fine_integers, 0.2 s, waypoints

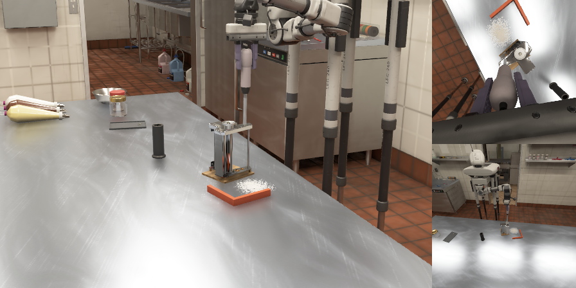R 585 421 349, 2 7 -100, 99 -14 1, 35. Base. Camera 1280 1997 648, -34 -89 -30, -93 36 -1
58467,42069,34929,-23422,-20332,-928,3477,0,0,0

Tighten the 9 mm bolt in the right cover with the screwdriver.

58483,42043,34928,-24668,-18712,-1124,2496,-3,-1,0
